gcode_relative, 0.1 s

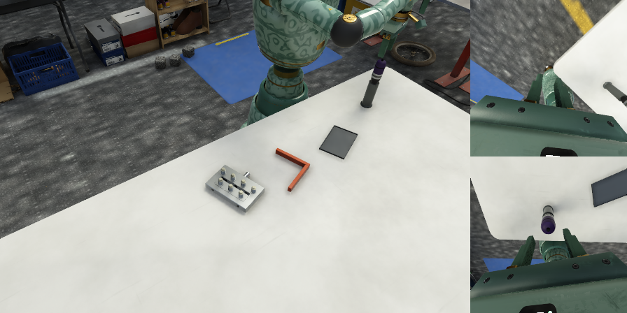R 420 -22 251, -1 0 -100, 1 -100 0, 56. L 400 361 267, 0 0 -100, 30 -95 -1, 24. Base. Camera 758 -1227 911, -45 51 -74, 75 66 0

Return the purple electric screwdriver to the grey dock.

M2
